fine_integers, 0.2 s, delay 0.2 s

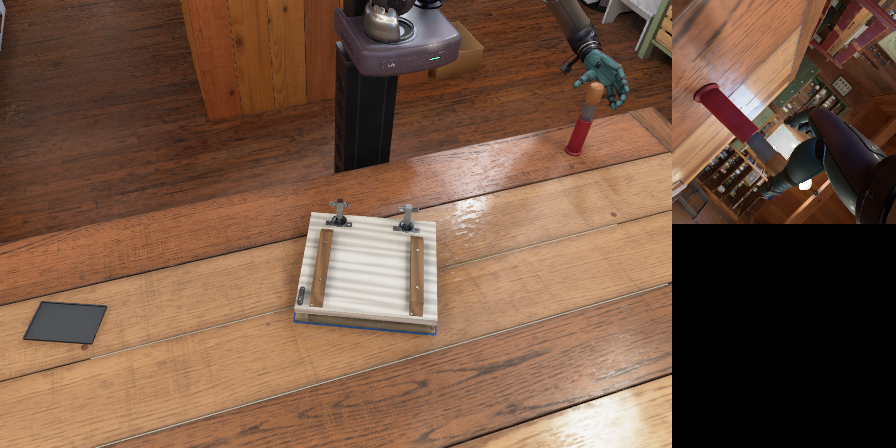R 313 507 165, 71 -70 -6, 67 70 -27, 96, tips 16 -13 123, 21 104 125, 4 107 125, -12 107 121, -28 104 102. Base. Camera 1365 -565 1087, -64 21 -74, 30 95 1
31305,50687,16507,4249,16379,-7983,9600,1557,-1261,12284,2092,10420,12473,422,10667,12543,-1235,10666,12134,-2787,10428,10225,0,0,0

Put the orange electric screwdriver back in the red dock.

done
